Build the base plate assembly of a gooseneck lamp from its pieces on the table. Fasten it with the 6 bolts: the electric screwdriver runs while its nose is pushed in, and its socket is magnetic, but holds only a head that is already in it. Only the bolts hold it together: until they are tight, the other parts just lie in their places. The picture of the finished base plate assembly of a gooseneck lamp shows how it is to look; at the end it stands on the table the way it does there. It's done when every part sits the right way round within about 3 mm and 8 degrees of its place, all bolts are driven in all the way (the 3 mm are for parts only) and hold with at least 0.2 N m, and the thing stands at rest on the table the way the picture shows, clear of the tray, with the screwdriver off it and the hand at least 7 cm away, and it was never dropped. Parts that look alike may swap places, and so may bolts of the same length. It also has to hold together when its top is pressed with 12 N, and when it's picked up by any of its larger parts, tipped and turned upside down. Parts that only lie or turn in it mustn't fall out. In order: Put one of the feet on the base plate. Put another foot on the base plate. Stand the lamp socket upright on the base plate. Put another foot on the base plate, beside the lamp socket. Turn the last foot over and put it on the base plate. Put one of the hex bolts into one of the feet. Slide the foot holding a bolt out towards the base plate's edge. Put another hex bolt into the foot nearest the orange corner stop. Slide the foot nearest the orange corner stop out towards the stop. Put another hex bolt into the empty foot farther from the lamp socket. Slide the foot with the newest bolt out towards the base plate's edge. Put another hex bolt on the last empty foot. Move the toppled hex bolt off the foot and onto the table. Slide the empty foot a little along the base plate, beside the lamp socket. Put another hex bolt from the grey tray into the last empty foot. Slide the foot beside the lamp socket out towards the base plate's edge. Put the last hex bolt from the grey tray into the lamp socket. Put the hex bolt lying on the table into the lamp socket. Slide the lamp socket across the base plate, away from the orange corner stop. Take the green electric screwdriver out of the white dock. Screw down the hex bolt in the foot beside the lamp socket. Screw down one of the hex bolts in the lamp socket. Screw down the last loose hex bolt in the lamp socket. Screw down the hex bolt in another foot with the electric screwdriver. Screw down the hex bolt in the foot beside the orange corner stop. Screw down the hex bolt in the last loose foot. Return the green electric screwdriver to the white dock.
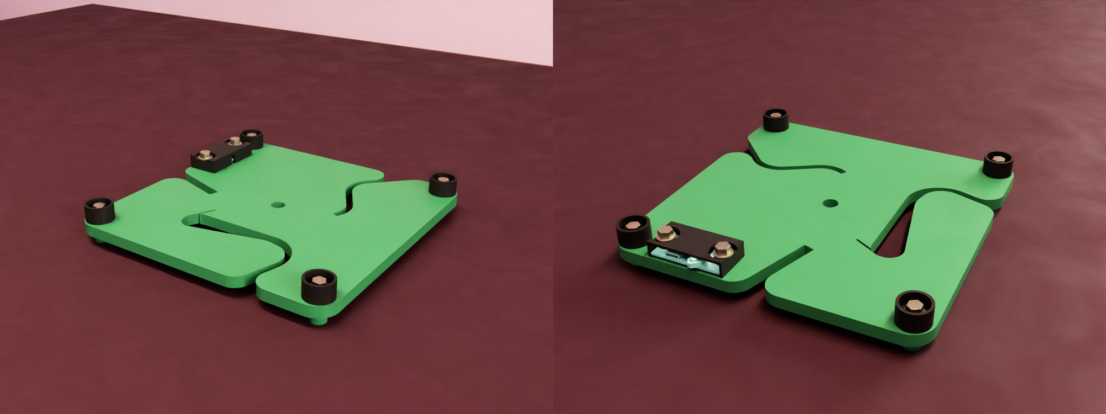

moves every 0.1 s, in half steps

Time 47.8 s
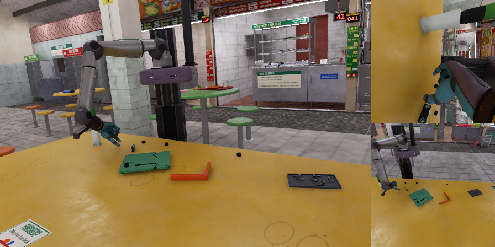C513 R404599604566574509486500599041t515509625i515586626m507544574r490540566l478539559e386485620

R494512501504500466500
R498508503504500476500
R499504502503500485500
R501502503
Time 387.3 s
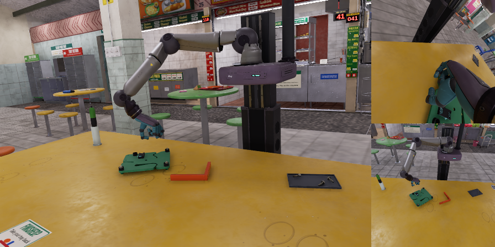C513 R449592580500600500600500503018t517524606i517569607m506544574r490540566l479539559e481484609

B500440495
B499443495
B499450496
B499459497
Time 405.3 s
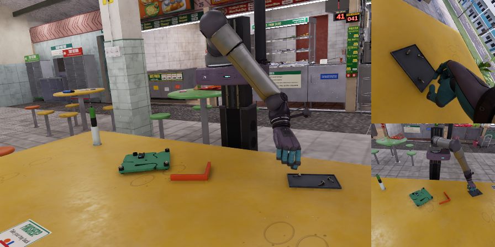C513 R576598478490599500508500400007t518531606i518563608m507544574r490540566l479539559e525475520

R510502500498498528500
R513504499499498538500
R516504501498496542500
R521506502497496547500
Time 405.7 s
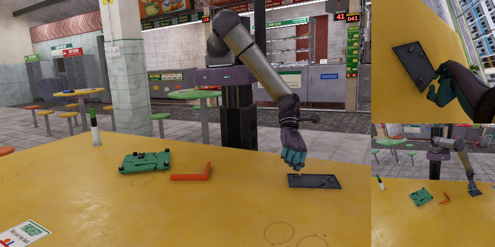C513 R578599477471596499509501400007t518531606i518563608m507544574r490540566l479539559e536476519

R521506502496496548500
R518508502498496549500
R518508502498496549500
R516508501498494549500
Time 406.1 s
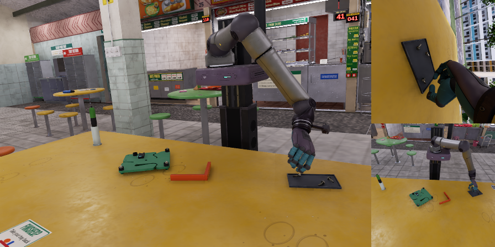C513 R580600477446584497511503401007t518531606i518563608m507544574r490540566l479539559e552480519

R519508501495494550500
R517508500496494548500
R516508501495494547500
R514508505495496543500
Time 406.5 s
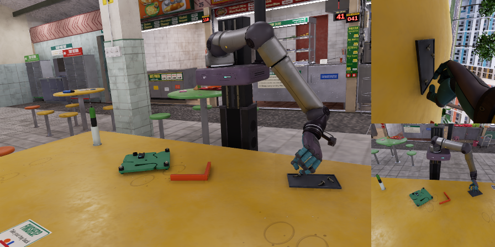C513 R582601477426567493513504401007t518531606i518563608m507544574r490540566l479539559e565488522

R511508505497496537500
R508516503496498527500
R504522501499498516500
R502520501499498509500
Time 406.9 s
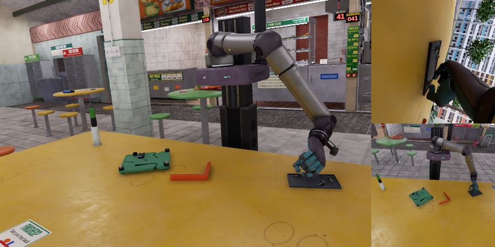C513 R582603477417555491514505401007t518531606i518563608m507544574r490540566l479539559e573496526

hold
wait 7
R499500504
hold
R499502504
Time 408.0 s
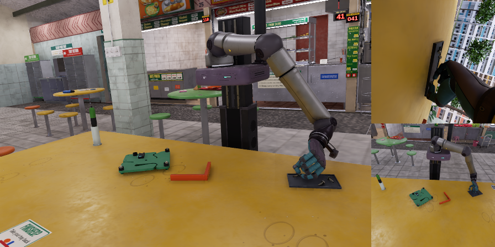C513 R582604477417555491514505401007t518531606i518563608m507544574r490540566l479539559e574498526

R499502504
hold
hold
R499498502
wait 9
R501500503t500501500i500499500
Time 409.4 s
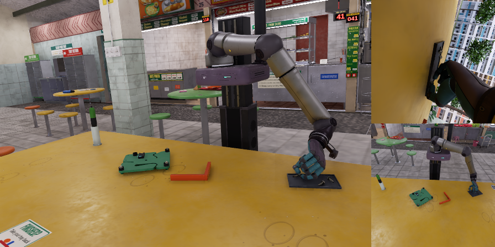C513 R582605477417555491514505401007t517531606i518563608m507544574r490540566l479539559e574498526

Rt500505500i500495500
hold
Ri500495500
Ri500495500
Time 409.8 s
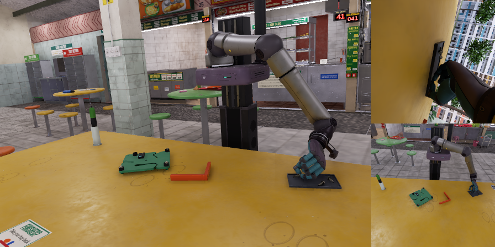C513 R583605477417555491514505401000t517536606i518558608m507544574r490540566l479539559e575499526

Rt500497500i500499500
Rt500498499i500499499m500500499r500500499l500500499
Ri500500499m500500498r500500498l500500498
Rt500502499i500498499r500500497
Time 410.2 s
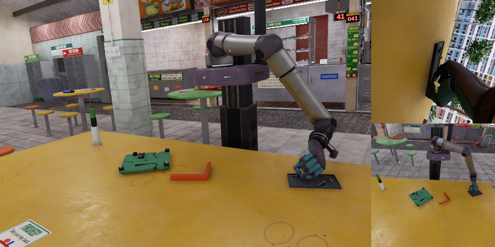C513 R583605477417555491514505401002t517534606i519556607m507544572r490540565l479539558e575499526

Rm500500498
Rl500500499
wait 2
R498496503r500501499
R498494503
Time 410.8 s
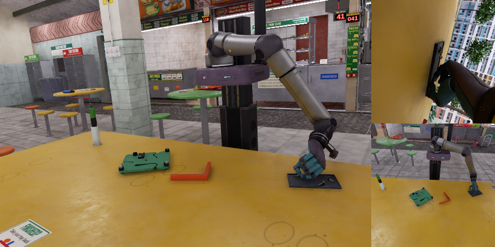C513 R583605477417555491514505401001t517534606i519556608m507544571r490540563l479539557e575499526

R498492503
R499490502
R501488503
R501488503
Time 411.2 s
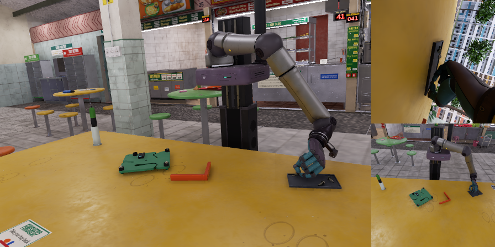C513 R582604477417555491514505401001t517534606i519556608m507544571r490541562l479539557e574497526

R501490503
hold
R499496502
hold
hold
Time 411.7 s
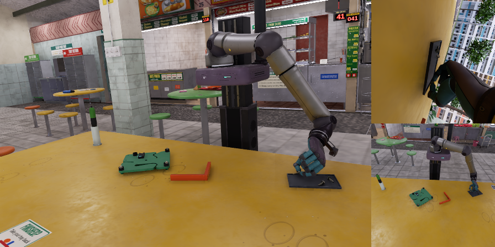C513 R582603477417555491514505401001t517534606i519556608m507544571r490541562l479539557e574496526

hold
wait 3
Rt501502499m500500499l500500499
Ri501497499m500500498r500500499
Rl500501499
